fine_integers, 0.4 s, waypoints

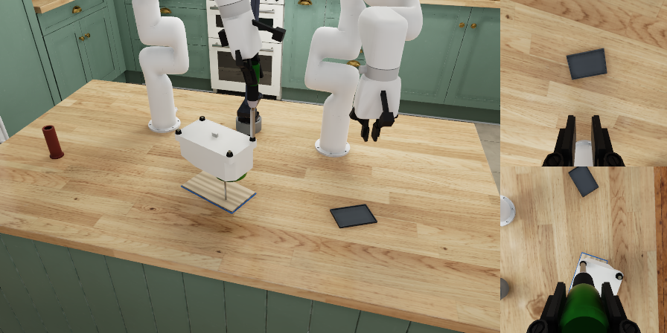R 390 117 400, 3 28 -96, 100 -8 0, 36. L 400 430 280, 0 1 -100, 27 -96 -1, 16. Camera 1362 370 815, -79 -21 -58, -26 97 0
39030,11737,40018,-21582,-19895,-3123,3602,39974,43041,28014,-31042,-4314,-74,1608

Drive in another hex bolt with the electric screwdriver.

39027,11743,39441,-21583,-19891,-3105,33,39969,43047,28012,-31042,-4313,-73,1607
